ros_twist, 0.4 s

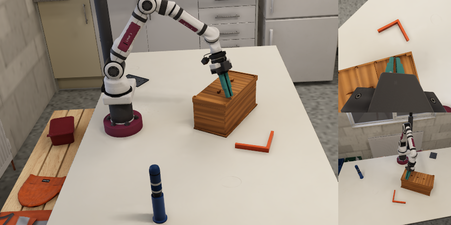R 461 -54 172, 25 -29 -92, -77 -64 -1, 6. Camera 363 -1603 975, -8 87 -49, 100 5 -8

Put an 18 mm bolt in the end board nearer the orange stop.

twist: {linear: {x: 0.001, y: -0.002, z: -0.006}, angular: {x: 0.00, y: 0.00, z: 0.00}}
gripper: {position: 0.000}
